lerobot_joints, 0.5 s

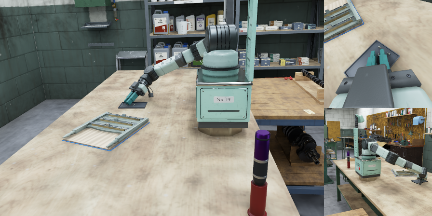R joints 83 103 68 72 -31 50 -95, 486 -306 783, 53 63 -56, 76 -64 0, 14. Camera 81 1213 1284, 13 -93 -33, -99 -12 -5
{"j1.pos": 82.6, "j2.pos": 102.7, "j3.pos": 68.0, "j4.pos": 71.9, "j5.pos": -30.8, "j6.pos": 49.7, "j7.pos": -94.9, "grip.pos": 15}

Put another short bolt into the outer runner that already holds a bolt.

{"j1.pos": 82.2, "j2.pos": 102.7, "j3.pos": 68.1, "j4.pos": 71.7, "j5.pos": -30.8, "j6.pos": 49.5, "j7.pos": -94.7, "grip.pos": 12}
